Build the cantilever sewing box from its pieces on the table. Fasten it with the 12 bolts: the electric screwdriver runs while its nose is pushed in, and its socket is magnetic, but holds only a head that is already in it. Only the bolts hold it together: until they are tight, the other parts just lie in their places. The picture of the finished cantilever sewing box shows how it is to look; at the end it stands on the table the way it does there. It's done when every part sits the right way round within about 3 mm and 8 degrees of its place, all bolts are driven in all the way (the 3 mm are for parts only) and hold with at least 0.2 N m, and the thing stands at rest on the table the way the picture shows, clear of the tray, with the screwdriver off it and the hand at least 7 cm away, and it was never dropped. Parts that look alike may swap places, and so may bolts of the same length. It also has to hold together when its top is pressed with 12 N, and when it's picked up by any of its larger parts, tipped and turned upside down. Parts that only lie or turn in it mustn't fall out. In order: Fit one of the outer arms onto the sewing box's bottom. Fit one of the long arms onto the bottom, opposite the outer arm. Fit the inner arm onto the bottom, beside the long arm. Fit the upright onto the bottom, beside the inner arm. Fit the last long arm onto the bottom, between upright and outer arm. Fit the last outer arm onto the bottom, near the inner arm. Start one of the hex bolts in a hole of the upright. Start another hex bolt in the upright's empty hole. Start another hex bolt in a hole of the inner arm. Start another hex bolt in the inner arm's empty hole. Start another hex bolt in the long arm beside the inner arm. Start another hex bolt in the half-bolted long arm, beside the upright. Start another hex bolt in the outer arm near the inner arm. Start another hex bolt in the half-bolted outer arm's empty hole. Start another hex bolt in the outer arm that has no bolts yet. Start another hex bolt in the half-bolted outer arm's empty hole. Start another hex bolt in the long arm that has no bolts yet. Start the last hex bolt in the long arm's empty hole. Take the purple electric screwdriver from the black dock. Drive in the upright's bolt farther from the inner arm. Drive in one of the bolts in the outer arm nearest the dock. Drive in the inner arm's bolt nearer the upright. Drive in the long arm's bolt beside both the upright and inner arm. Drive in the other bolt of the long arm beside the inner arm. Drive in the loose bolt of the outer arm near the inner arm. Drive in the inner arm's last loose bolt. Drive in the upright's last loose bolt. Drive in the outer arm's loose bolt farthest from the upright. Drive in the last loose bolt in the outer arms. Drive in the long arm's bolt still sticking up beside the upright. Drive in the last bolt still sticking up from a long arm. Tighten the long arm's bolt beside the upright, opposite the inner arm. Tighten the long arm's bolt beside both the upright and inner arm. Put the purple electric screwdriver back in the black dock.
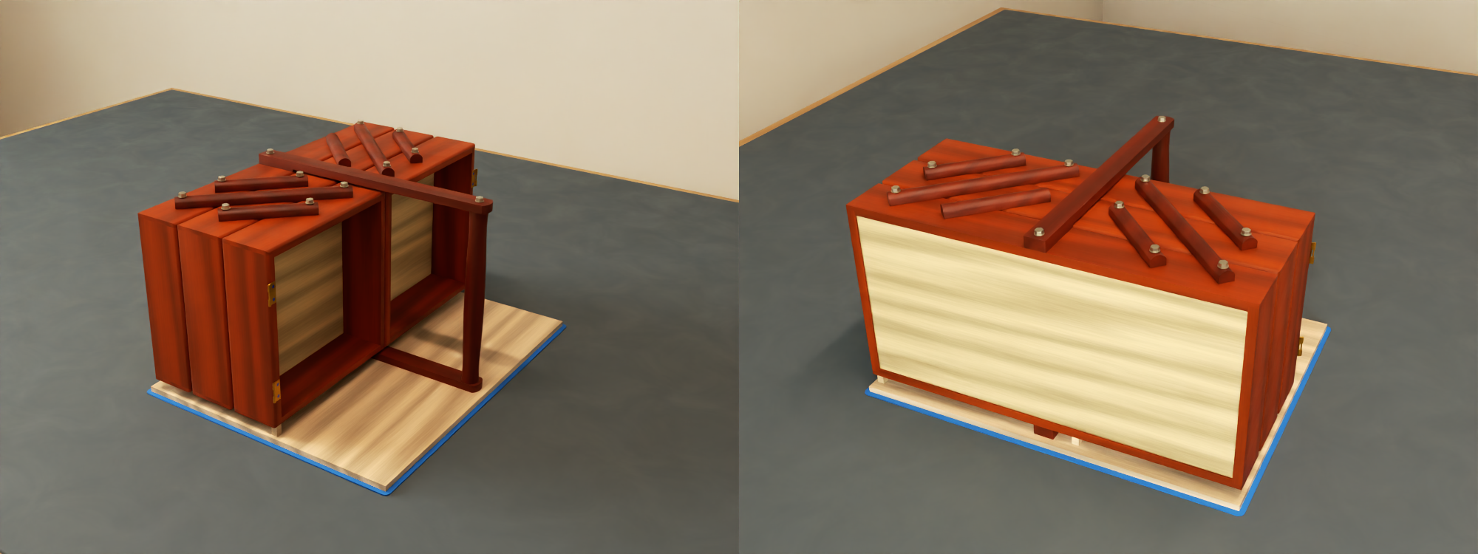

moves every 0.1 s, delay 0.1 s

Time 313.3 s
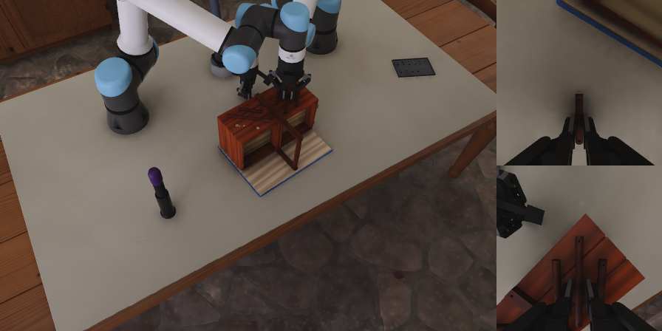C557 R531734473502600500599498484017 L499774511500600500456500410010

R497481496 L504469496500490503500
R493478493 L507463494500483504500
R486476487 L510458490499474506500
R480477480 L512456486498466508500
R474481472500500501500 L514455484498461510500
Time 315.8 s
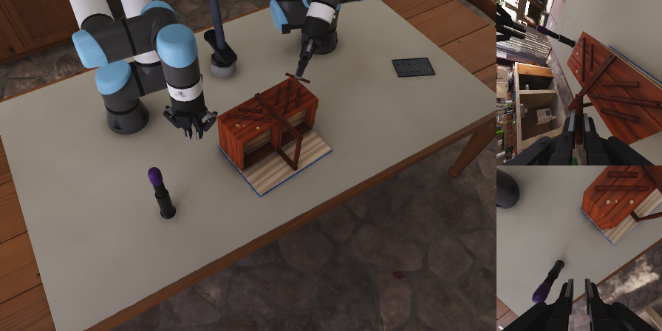C557 R465702408500600500599500484017 L540711468468561427483572567010

L519499481501474533500
L519500481500475534500
L519500481500476533500
L517500483500479529500
L513500487499483524500
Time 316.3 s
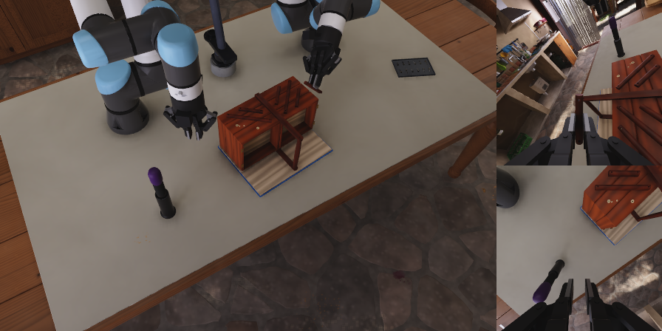C557 R465702408500600500599500484017 L549710459473546415424544548010

L509501491499488517500
L506501494500493510500
L503500497500497505500
hold
hold
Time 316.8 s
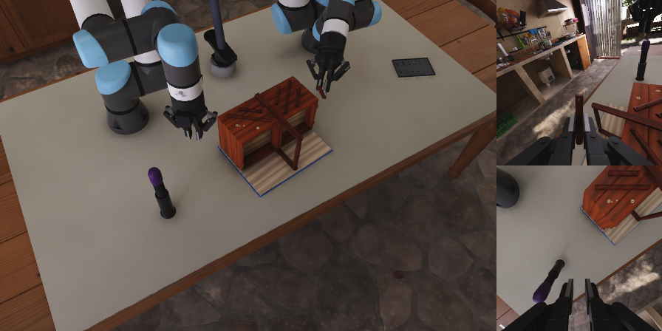C557 R465702408500600500599500484017 L553710456477539411410525535010

hold
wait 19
L499501500500501498500
L498501499500502496500
L495501498500505492500
L491502498500510485500
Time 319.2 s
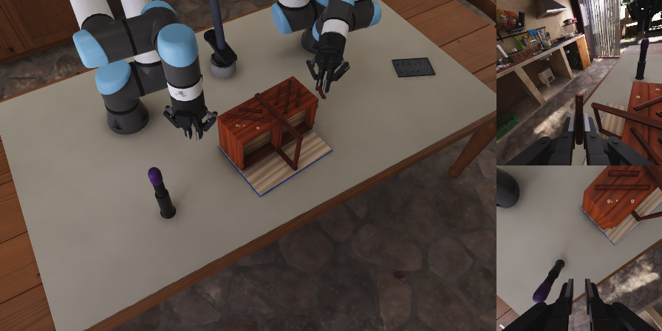C557 R465702408500600500599500484017 L552711455476540412412529537010

L487503498500514478500
L484504496501518473500
L482505495501521468500
L481505496500523467500
L480505497500524467500
